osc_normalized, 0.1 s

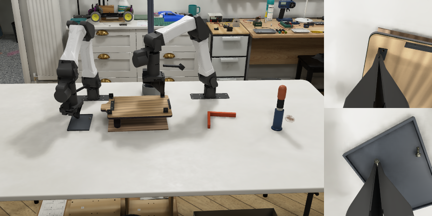R 288 -345 15, -5 2 -100, 29 96 0, 2. L 236 47 108, -2 0 -100, 100 4 -2, 0. Camera 1876 -40 835, -90 5 -44, 5 100 0

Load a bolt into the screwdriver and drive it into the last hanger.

[0.000, 0.000, 0.000, 0.000, 0.000, 0.000, 1.00, 0.000, 0.000, 0.000, 0.000, 0.000, 0.000, 1.00]
